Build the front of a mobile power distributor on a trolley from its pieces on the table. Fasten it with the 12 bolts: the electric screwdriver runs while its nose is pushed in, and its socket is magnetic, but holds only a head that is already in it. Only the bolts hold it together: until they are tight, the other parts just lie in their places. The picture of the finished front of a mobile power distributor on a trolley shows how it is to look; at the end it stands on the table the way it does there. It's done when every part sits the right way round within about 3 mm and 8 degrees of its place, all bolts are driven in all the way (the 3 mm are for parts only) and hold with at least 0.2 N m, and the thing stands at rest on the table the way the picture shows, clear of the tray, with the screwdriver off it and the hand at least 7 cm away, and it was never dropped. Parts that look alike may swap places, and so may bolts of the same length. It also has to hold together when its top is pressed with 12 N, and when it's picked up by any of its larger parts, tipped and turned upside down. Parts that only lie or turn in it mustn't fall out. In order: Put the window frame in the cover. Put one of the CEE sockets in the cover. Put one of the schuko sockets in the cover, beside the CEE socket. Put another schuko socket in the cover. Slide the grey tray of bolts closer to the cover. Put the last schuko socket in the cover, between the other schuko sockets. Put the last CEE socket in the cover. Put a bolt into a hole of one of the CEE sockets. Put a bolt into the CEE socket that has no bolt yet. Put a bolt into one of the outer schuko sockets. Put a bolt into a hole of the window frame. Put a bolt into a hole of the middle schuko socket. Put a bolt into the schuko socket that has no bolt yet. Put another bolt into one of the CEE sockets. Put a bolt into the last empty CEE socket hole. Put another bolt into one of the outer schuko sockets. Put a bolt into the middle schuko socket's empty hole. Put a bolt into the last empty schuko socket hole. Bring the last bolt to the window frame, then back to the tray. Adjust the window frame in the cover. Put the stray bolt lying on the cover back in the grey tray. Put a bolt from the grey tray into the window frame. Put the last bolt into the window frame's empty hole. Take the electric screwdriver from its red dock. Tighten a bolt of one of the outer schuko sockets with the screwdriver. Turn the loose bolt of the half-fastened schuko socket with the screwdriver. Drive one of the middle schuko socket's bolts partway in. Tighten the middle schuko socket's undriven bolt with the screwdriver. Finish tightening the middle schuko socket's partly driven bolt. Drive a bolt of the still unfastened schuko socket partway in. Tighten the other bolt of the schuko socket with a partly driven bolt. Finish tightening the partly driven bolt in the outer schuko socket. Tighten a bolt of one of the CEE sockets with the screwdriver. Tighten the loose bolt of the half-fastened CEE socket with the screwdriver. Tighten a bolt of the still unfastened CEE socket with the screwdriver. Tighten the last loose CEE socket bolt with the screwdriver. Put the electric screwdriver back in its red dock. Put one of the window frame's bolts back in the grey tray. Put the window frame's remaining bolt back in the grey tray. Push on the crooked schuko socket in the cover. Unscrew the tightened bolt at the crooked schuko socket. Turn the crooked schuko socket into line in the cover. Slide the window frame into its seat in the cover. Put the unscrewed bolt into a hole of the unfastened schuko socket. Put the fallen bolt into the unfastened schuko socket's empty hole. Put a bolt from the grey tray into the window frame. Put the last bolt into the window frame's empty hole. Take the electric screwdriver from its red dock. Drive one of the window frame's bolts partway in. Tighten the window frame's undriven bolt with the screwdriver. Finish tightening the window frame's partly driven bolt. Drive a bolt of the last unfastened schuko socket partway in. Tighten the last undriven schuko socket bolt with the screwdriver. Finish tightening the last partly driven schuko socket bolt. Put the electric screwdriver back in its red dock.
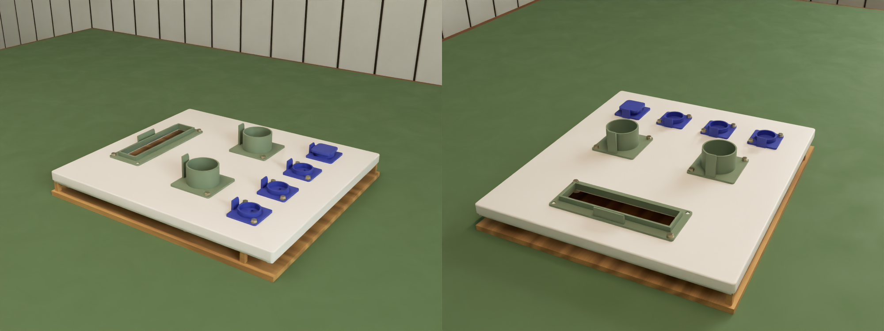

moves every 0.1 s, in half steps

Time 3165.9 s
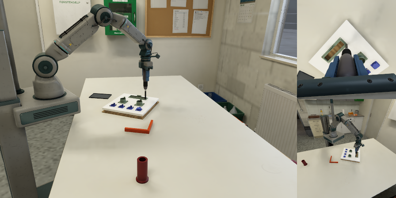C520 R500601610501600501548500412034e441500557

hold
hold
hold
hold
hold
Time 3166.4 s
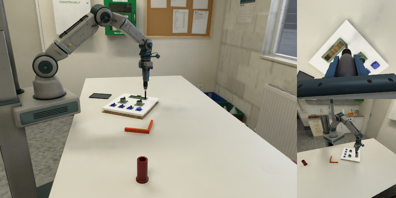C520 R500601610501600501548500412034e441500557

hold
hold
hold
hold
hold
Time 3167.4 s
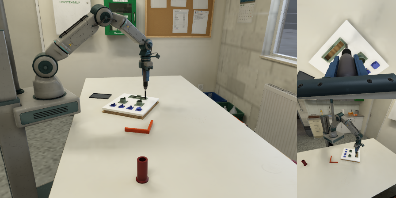C520 R500601610501600501548500412034e441500557

hold
hold
hold
hold
hold
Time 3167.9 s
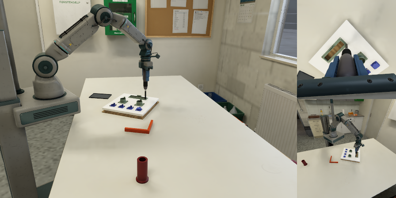C520 R500601610501600501548500412034e441500557

hold
hold
hold
hold
R500506500
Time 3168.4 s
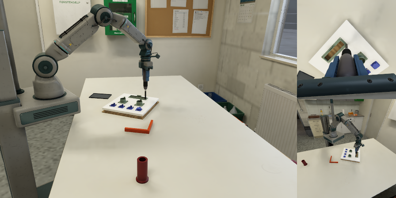C520 R500601610501600501548500412034e441500557

R500508500
R500510500
hold
hold
hold
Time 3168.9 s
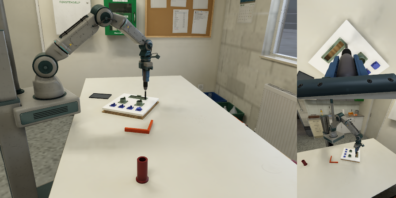C520 R500602610501600500548500412034e442500557

hold
R499500499
hold
R500500500
hold
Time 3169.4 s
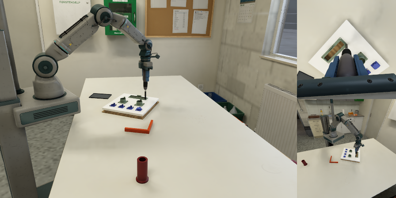C520 R500601610501600501548500412034e441500557

hold
hold
hold
hold
hold
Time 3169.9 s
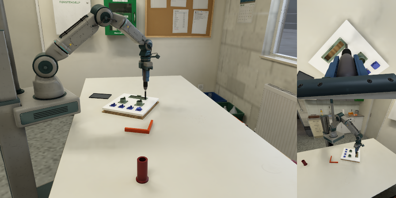C520 R500601610501600501548500412034e441500557

hold
hold
hold
hold
hold
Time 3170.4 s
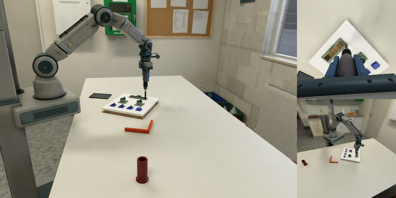C520 R500601610501600501548500413034e441500557

hold
hold
hold
hold
hold
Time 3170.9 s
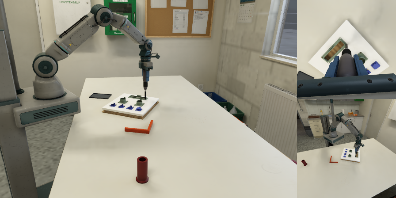C520 R500601610501600501548500413034e441500557

hold
hold
hold
hold
hold
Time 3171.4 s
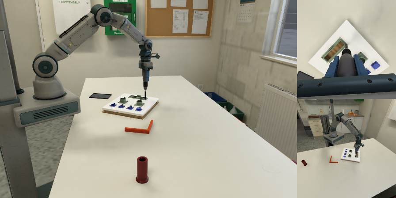C520 R500601610501600501548500413034e441500557

hold
hold
hold
hold
hold
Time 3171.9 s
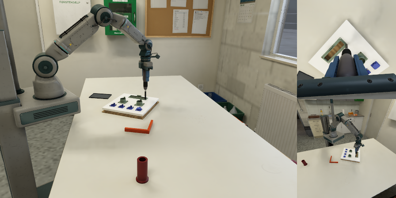C520 R500601610501600501548500413034e441500557

hold
hold
hold
hold
hold
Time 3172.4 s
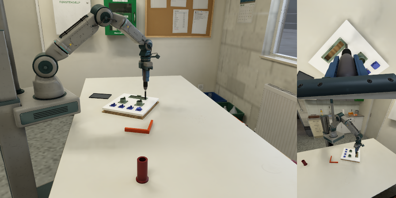C520 R500601610501600501548500413034e441500557

hold
hold
R501502499
R500506500
R500508500
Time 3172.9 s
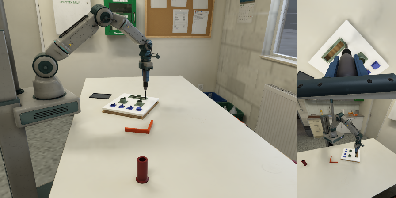C520 R500602610501600501548500412034e442500557

R500508500
R500508500
hold
R500508500
hold
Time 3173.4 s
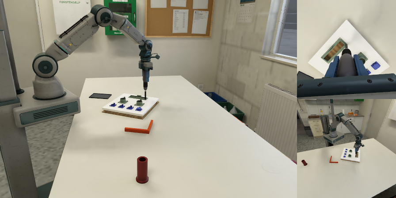C520 R500602610501600501548500413034e442500557

hold
R499508499
hold
hold
hold
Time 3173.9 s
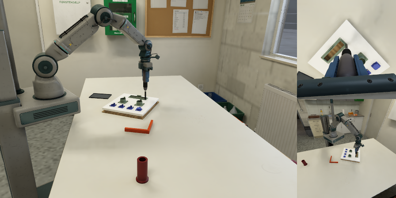C520 R500602610501600501548500413034e442500557

R500508500
hold
hold
hold
hold
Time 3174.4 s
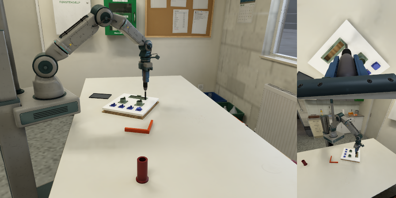C520 R500602610501600501548500413034e442500557

hold
hold
R500506500
hold
hold
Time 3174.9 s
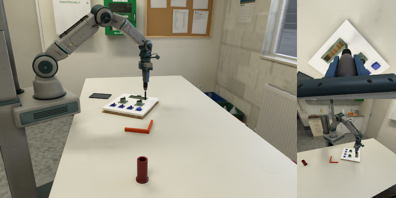C520 R500602610501600501548500413034e442501557

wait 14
R502502496501500501500
R505498493504500504500
R508500485510500507500
R511502479514500509500
R512502475517500509500
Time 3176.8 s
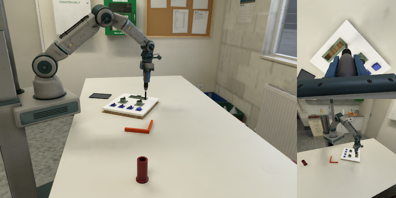C520 R501602608497600506549507413034e444501552

R514504474518502511500
R514506474518502511500
R514506474518500511500
R514508474518500511500
R512510475518500511500
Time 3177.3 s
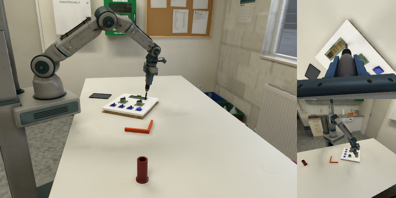C520 R505603601486595527546530417034e451504538

R512510478514500509500
R509508483510500507500
R506504489507500505500
R503500492504500502500
R502494496
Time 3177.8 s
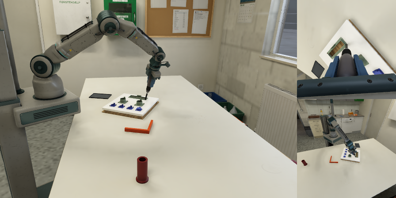C520 R507605597480590538543543421034e455509530

R500488500
hold
hold
hold
hold
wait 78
